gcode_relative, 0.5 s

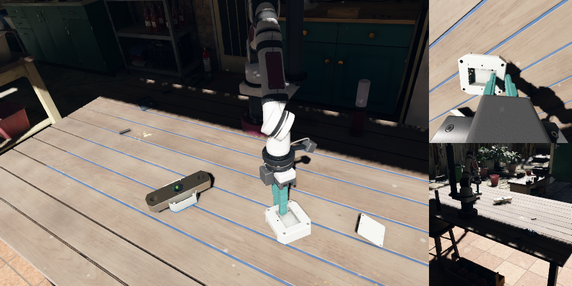R 400 240 62, 1 1 -100, -61 -79 -1, 17. Camera 872 454 650, -63 -51 -59, -54 83 -14

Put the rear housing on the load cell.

G91 G1 X11.5 Y-107.0 Z21.8 A-0.6 B0.6 C2.6 S0.0
